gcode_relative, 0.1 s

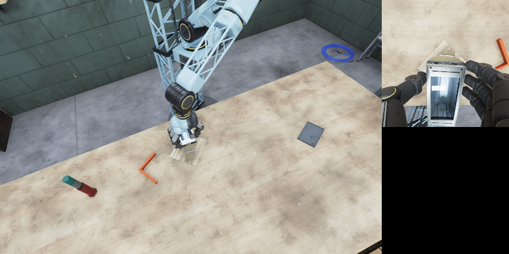R 407 -524 209, -1 -2 -100, -53 -85 3, 71, tips 0 -48 176, 30 47 178, 0 46 178, -30 46 178. Base. Camera 770 -830 970, -42 39 -82, 78 62 -10

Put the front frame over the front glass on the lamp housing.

G91 G1 X1.0 Y-0.6 Z0.3 A0.0 B0.0 C0.0 S56.1
